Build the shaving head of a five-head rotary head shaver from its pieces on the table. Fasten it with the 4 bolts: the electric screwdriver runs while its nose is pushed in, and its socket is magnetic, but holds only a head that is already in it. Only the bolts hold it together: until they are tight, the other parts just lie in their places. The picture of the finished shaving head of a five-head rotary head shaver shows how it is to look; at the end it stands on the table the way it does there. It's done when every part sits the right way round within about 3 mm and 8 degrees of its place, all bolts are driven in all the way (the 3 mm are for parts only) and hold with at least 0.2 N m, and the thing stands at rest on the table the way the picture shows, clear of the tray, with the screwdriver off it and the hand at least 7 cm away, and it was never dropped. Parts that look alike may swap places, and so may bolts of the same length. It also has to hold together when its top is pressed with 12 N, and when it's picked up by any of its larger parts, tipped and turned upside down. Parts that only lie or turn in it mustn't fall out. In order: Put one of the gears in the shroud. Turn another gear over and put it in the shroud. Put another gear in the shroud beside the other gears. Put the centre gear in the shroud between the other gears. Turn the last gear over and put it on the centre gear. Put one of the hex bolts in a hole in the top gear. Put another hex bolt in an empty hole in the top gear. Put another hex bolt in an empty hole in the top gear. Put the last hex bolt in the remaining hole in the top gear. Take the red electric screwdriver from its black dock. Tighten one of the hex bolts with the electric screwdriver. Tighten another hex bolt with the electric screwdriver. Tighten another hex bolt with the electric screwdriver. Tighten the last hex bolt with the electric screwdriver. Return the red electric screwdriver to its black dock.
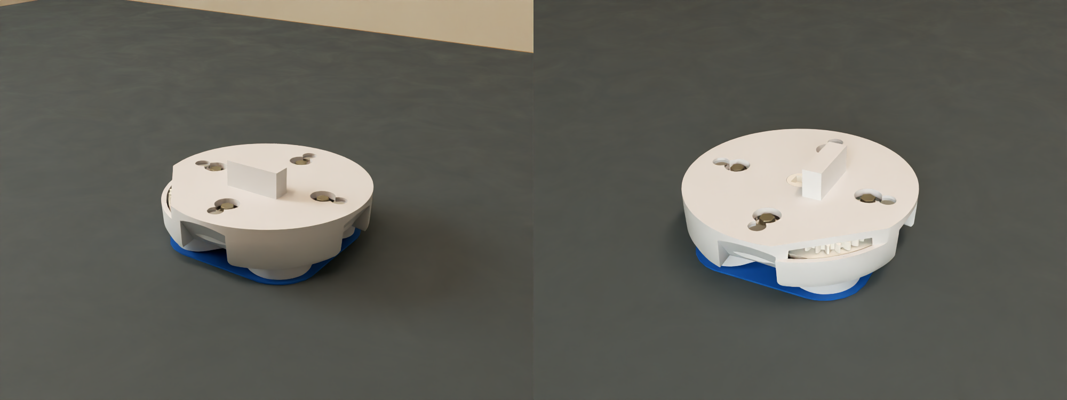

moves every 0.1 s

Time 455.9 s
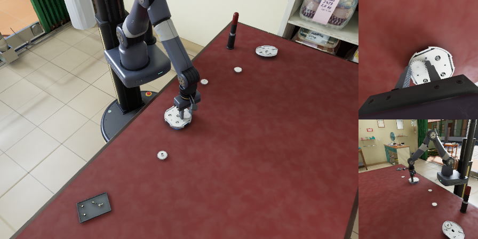C552 R508735439498600498416497446041e474614486

R500502501
R501501501
R501502502
R502502502
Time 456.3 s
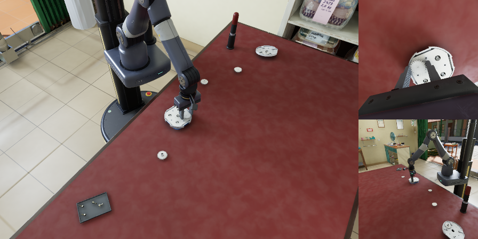C552 R508735439498600498416497446041e474614486

R503502503
R504501503
R505502503
R504502503
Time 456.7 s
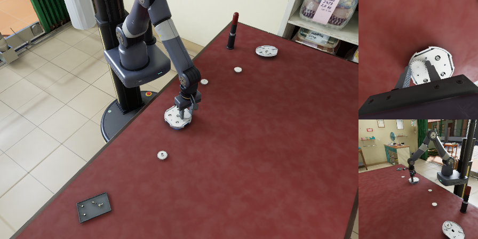C552 R508735439496600497416496446041e475614486

R502502502
R500501501
R499501500
R498502500500499499500
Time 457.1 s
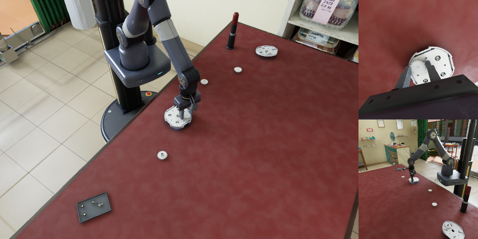C552 R508735439498600498416497445041e474614486

R497502499
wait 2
R498502500
hold
R499501500
R499502499
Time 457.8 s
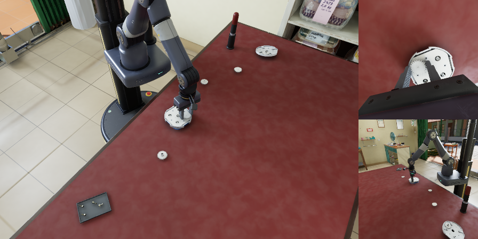C552 R508735439499600498417498445041e474614486

hold
R500502499
R501502498
R502502497
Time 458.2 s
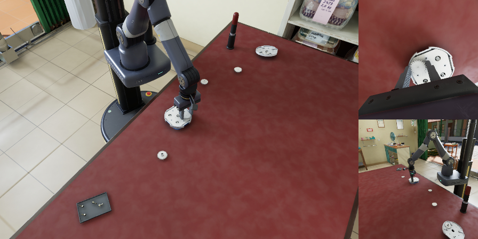C552 R508735439498600498417497445041e474614486

R502501497
R503501497
R503501496
R503501495
